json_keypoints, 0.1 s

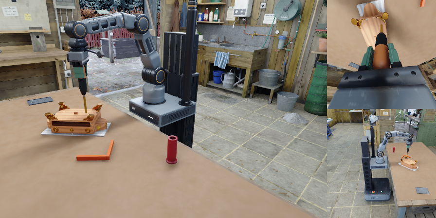R 521 41 306, -1 -1 -100, 66 75 -1, 34. Base. Camera 903 994 549, -63 -67 -39, -74 68 3
{"arm": {"points": [521.8, 41.4, 425.7, 503.1, 20.6, 305.9, 538.9, 60.8, 305.5]}, "base": [0.0, 0.0, 0.000]}

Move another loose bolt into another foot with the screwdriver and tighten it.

{"arm": {"points": [528.9, 30.4, 427.6, 510.3, 20.9, 307.8, 545.6, 39.2, 307.5]}, "base": [0.1, 0.0, 0.001]}
